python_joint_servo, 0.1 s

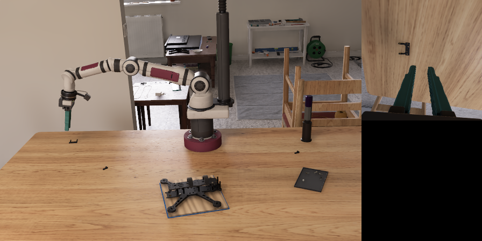R joints 90 68 35 -20 78 -31, 9 -616 102, 4 -19 -98, 99 13 2, 23. Camera 1703 94 830, -92 -10 -38, -9 99 -6
arm.servo_j([1.572, 1.191, 0.604, -0.343, 1.364, -0.534])
arm.gripper.move(0.023)

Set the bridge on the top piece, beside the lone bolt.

arm.servo_j([1.575, 1.193, 0.604, -0.343, 1.361, -0.536])
